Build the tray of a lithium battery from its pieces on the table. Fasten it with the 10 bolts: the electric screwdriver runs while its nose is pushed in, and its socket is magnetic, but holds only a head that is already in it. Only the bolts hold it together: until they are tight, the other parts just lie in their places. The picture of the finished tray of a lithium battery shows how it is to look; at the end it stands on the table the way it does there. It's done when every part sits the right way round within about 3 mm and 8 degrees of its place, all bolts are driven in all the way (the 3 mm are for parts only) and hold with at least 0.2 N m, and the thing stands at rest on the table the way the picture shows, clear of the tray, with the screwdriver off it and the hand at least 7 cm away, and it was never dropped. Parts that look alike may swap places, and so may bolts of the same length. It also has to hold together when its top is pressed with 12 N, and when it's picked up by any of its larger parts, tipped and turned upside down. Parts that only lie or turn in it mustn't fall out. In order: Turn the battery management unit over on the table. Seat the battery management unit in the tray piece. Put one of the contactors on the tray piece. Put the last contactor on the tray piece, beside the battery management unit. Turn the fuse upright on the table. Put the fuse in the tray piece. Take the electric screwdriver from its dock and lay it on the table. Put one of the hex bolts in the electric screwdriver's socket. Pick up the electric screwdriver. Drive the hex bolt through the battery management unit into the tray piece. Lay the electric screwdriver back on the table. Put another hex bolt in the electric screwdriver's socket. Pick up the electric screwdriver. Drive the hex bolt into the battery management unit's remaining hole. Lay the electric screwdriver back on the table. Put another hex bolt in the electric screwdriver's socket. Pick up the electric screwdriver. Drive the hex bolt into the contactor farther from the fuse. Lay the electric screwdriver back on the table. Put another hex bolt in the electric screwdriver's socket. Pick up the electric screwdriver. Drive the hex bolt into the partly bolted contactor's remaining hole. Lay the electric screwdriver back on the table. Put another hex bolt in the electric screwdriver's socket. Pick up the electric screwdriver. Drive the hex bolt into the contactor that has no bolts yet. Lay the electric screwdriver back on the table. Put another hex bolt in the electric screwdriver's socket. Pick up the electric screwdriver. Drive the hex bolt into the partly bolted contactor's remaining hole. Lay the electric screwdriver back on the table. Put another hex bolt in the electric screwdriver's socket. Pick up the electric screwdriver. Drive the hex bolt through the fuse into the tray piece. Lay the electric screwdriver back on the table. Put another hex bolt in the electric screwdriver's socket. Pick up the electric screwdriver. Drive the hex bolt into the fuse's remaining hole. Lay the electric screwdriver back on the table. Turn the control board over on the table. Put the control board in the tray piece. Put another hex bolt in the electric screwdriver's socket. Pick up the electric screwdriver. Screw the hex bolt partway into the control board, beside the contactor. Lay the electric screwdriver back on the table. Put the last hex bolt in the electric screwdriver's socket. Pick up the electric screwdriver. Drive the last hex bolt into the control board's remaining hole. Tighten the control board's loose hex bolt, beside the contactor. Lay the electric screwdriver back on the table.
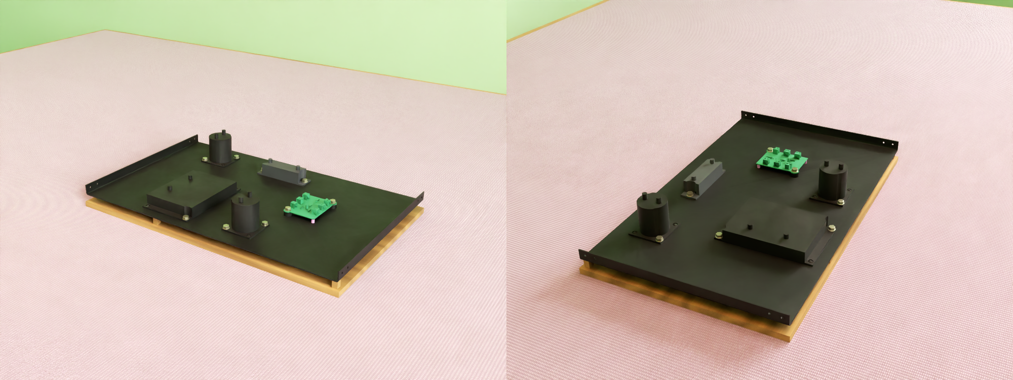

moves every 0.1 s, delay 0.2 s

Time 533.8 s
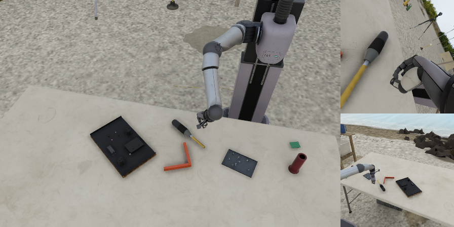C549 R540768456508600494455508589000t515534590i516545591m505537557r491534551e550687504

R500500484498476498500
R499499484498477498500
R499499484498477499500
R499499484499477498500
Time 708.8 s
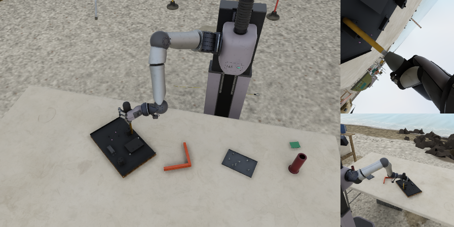C549 R439740460418521554445498417000t513534601i517539604m504535601r489538602e489668497

hold
R501503501
hold
hold
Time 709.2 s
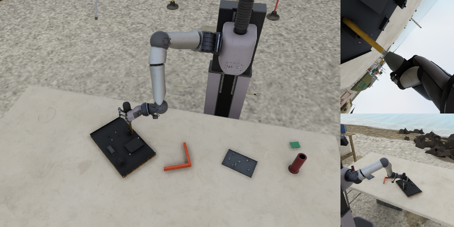C549 R439740460418521554445499417000t513534601i517539604m504535601r489538602e489668497

R500503501
hold
hold
R501503501
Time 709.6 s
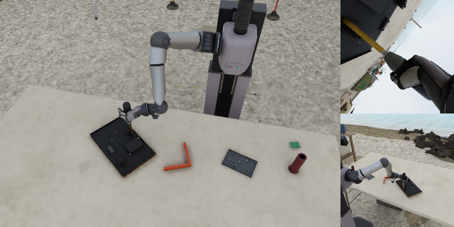C549 R439740460418521554445498417000t513534601i517539604m504535601r489538602e489668497

hold
R501503501
hold
hold
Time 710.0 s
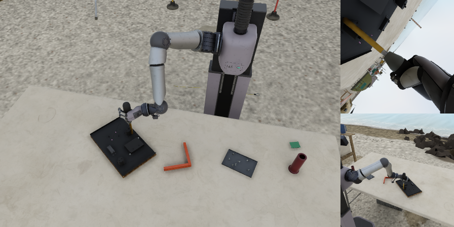C549 R439741460418521554445498417000t513534601i517539604m504535601r489538602e489669497

hold
hold
hold
hold
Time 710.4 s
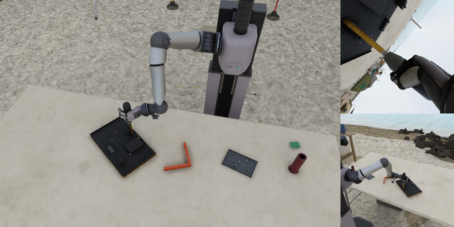C549 R439741459418521553445498416000t513533601i517538604m504535601r489538602e489669497

hold
hold
Re575483432
hold
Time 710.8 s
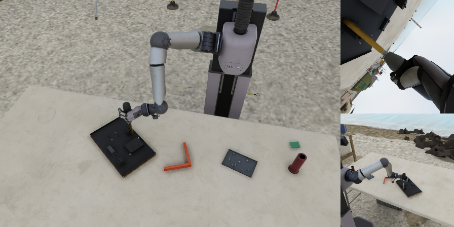C549 R439741459418521554445498417000t513533601i517538604m504535601r489538602e489669497

hold
R501502501
R501498501
R501495500
R501492500
R501489500
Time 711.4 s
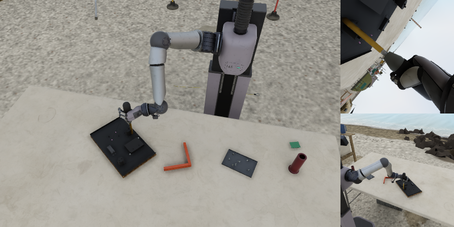C549 R439740459418521554445499417000t513533601i517538604m504535601r489538602e489668497

R501483500
R502476501
R502473502
R502470503
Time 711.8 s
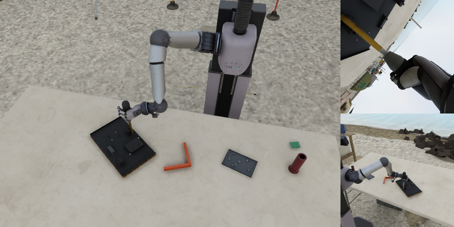C549 R439736459418520554445499417000t513533601i517538604m504535601r489538602e490665499

R502467502
R503468502e502483516
R502478501
R502489501
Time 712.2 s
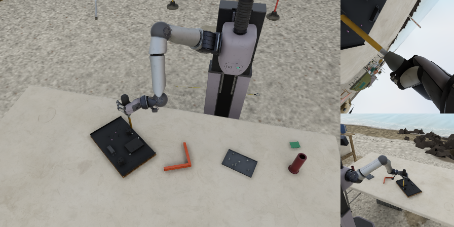C549 R439725460418520554445499416000t513533601i517538604m504535601r489538602e491658504

hold
hold
hold
hold
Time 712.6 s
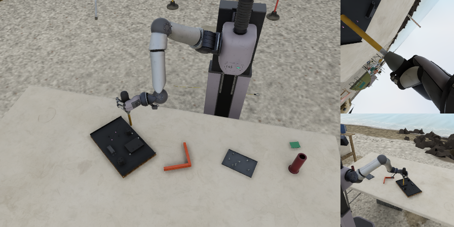C549 R440723460418520554445499417000t513533601i517538604m504535601r489538602e491657505

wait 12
R501494500
R502483500
R502477500
R502481500
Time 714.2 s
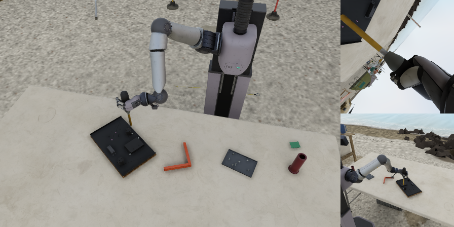C549 R439722460418520554445499417000t513533601i517538604m504535601r489538602e491657505

hold
hold
hold
hold
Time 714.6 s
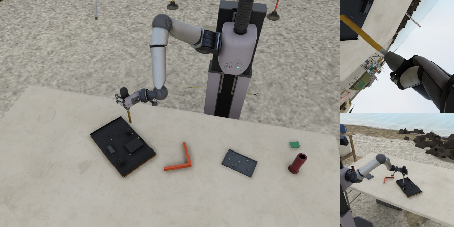C549 R440717460418520554445499416000t513533601i517538604m504535601r489538602e492654508

R502498501
B499499500
B494494500
B484483499
B474472498
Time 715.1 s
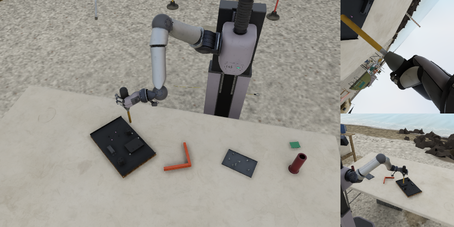C549 R439717460418520554445499417000t513533601i517538604m504535601r489538602e491654509

B467465497
B464462497
B466464497
B472470498
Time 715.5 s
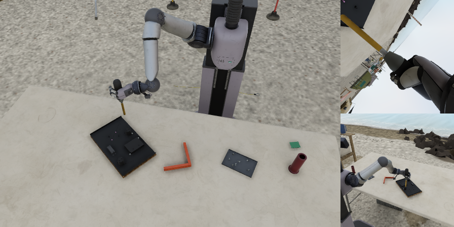C549 R427717479419520555444499417000t513533601i517538604m504535601r489538602e480654526

B482480499
B493492500
hold
Rt501517494
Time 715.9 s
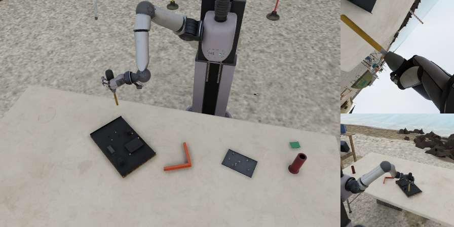C549 R419717490419520555444499417000t513533601i517538604m504535601r489538602e473654536

hold
hold
hold
hold
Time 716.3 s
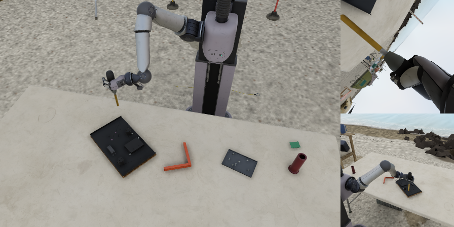C549 R420717489419520555444499417000t512533601i517538604m504535601r489538602e473654536

hold
hold
hold
hold
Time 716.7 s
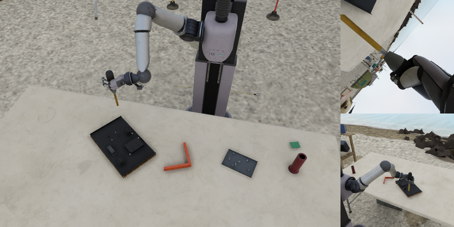C549 R420717489419520555444499417000t512533601i517538604m504535601r489538602e473654536

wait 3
R509498499498500498500
R526499494495501493500
R543498489492501489500
R554497486491502486500
R557497485490502486500e505495499
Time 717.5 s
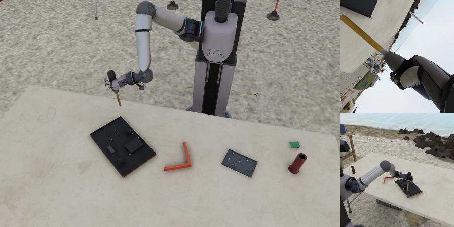C549 R425718488420525554444499417000t512533601i517538604m504535601r489538602e473653536

R556498485490502485500t502517493
R556498485490503485500
R557498485490503485500
R559497485489503485500
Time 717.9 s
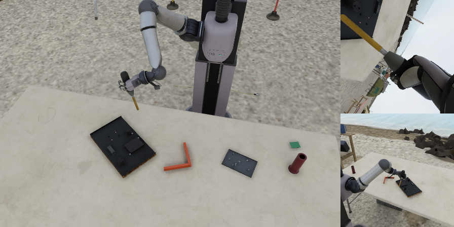C549 R446718482428546551442499419000t512533601i517538604m504535601r489538602e476651535

R560497485489502485500
R560497485489502485500e508498489
R559497485489502485500
R557499486489502485500
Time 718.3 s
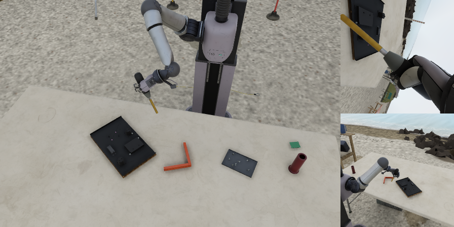C549 R466718476439564546439499421000t512533601i517538604m504535601r489538602e480649532

R554504486488502484500
R551511487487503483500
R547520488486503482500
R544528489485503481500
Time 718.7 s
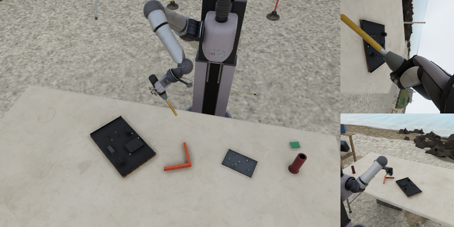C549 R485720471452579538437499422000t512533601i517538604m504535601r489538602e483649527

R541535491483503480500
R539539492482503479500
R538542493482503478500e491524487
R537543494482503478500
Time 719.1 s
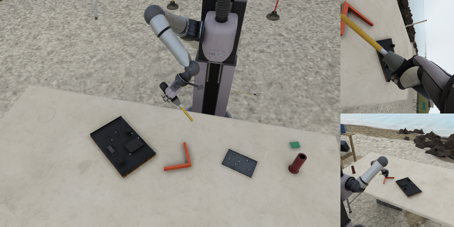C549 R499733467473593523434499425000t512533601i517538604m504535601r489538602e482653523

R536544494482503479500
R534544495483503481500i497475483
R529544495486502484500
R522544496489502488500
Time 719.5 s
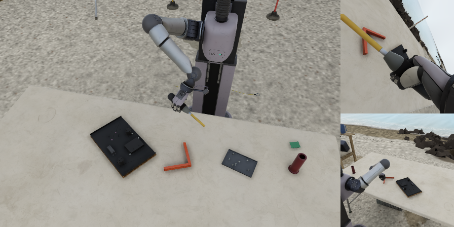C549 R510747465493600506432500427000t512533601i517538603m504535601r489538602e480660519

R514543498493501492500e501533482
R508542499495500495500
R503540499
R500534500499500499500
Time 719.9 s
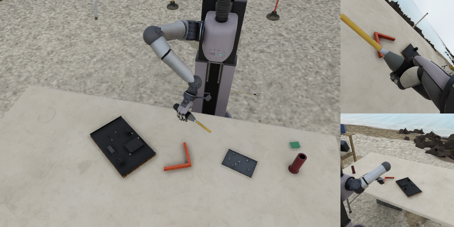C549 R518764463507600493430500428000t512533601i517538604m504535601r489538602e480673510

R500521500
hold
hold
hold
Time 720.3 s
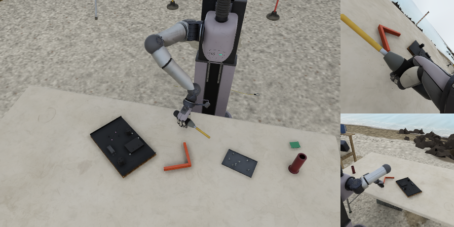C549 R518774462508599492430500428000t512533601i517538604m504535601r489538602e482679507

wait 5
R501500501
R501502500
R501504500
R502504501
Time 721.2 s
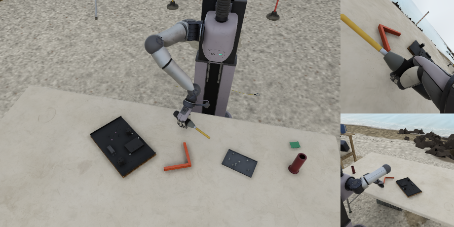C549 R518774462508599492430500428000t512533601i517538604m504535601r489538602e482679507

R502504501
R502504501
R501504501
R501505501
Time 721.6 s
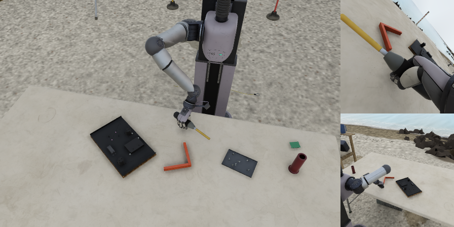C549 R518776462508599492430500428000t512533601i517538604m504535601r489538602e482680506

R501505501
R501505501
R501504500
R501504500
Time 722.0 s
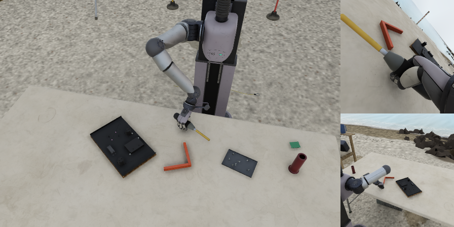C549 R518779462508599492430500428000t512533601i517538604m504535601r489538602e483682505

R501498501
R502497501
hold
hold
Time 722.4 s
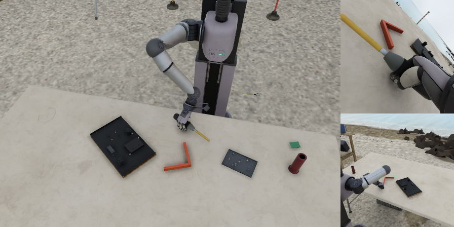C549 R518779462508599492430500428000t512533601i517538604m504535601r489537602e483683505

Rr500499500
Rr500501500
hold
R501499500t502513495i497479487r500501500
Rt501505499i499492496m500499500r500499500
Rt500499500i500501500m500501500r500499500
Rt500498500i500502500m500502500r500502500
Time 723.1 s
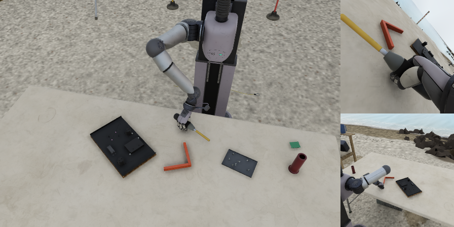C549 R518779462508599492430500428000t513533601i518539604m504535601r489538602e483683505

Rt499497500i500502499m500504500r499504500
hold
Rt499498500r500503501
Rt499499500r500502501
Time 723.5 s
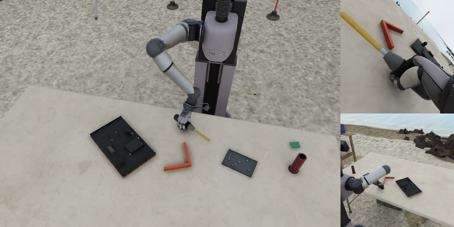C549 R518779462508599492430500428000t513530601i518543604m504538601r489540601e483683505

Rt499498500i500504500m501505501r499506501
Rt499495502i500509501m500511503r500512501
Rt500493503i500511502m500512504r501516501
Rt501493503i499510501m499509503r501515500
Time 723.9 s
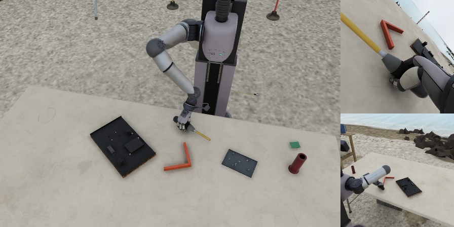C549 R518779462508599492430500428007t512526602i518547604m505543602r489544601e483683505

Rt501493502i499508501m499508502r502513500
Rt501495501i499505500m499508502r501506500
Rt501495500i500501500m499509501r500500501
Ri501498500m499508501r499497501
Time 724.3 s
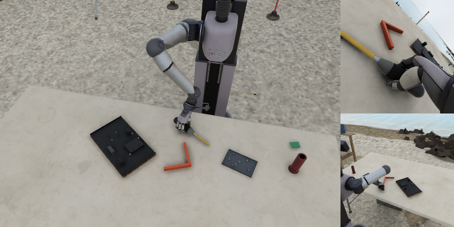C549 R518779462508599492430500428027t512516605i517559605m504553605r491561602e483682505

Rt501497499i501500500m499509501r499499500
Rm499508501
Rt500500499i500503500m499509501r500503500
Rt500503500i500503500m500508501
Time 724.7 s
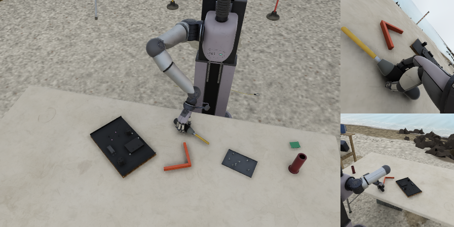C549 R518779462508599492430500428034t513512604i518558605m503559604r490559602e483682505

Ri500505500m500510501r500505500
hold
Rt499498500i500505500m500510501r500505500
Rm501508501
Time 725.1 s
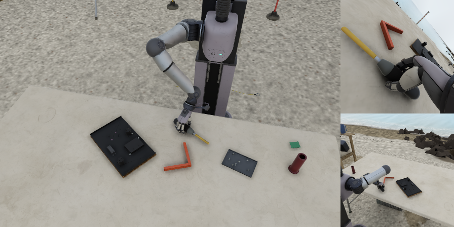C549 R518779462508599492430500428037t513515604i518563605m503566605r490563602e483682505

hold
Rm501504501r500501500
Rt500499500
Rm500502501
Rm500501501
Rm500500501
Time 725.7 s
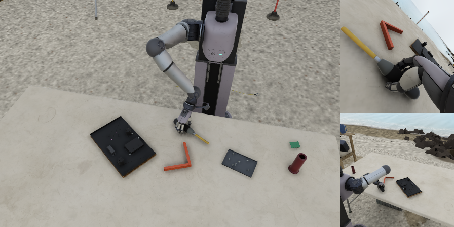C549 R518778462507599492430499429043t512512604i518566605m504570606r490567602e483682505

Rm500499501
Rm500499501
Rm500499501
Rt500498500i500502500r500502500
R501499500t500495500i500505500m500504500r500505500
R501495500501500500500t500499500i500501500m500501500r500502500
R501488499502500502500t500492500i500508500m500509500r500508500
R501480499503500503500m500506500r500506500
R501473499505500505500m500504500
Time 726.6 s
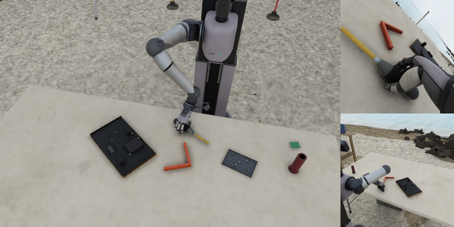C549 R518777462507599493430500429050t512509604i518570606m503572606r490571602e483681506

R501466499506500507500m500500499
R501470499506500506500
R502481500504499504500
hold
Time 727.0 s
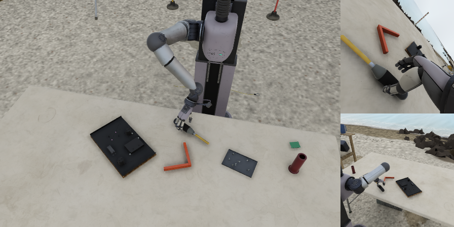C549 R518767462501600499430500429061t512503604i518576605m503576605r490576602e485673506

hold
hold
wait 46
B501504500
B504512500
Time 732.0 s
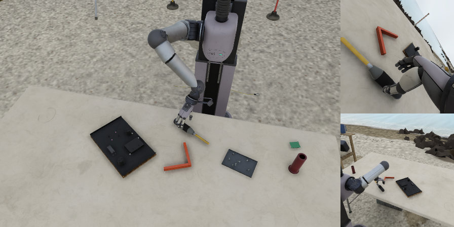C549 R518765462499600501431500428061t512503604i518576605m503576605r490576602e486671507

B507523500
B510534501
B513543501
B516551500
